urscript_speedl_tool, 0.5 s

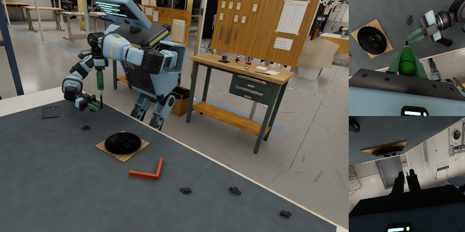R -382 592 1133, 90 22 -38, 39 1 92, 16. L -360 414 1122, 0 100 1, -37 -1 93, 33. Base. Camera 1466, 4 47 88, 100 -10 0

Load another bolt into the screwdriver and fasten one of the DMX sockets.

speedl(in_tool([0.046, -0.003, -0.179, -0.02, 0.46, -0.11]), a=5) # right
rq_move(228) # right
speedl(in_tool([-0.044, -0.084, 0.000, 0.00, 0.00, 0.00]), a=5) # left
rq_move(255) # left
set_base([0.000, 0.000, 0.000])
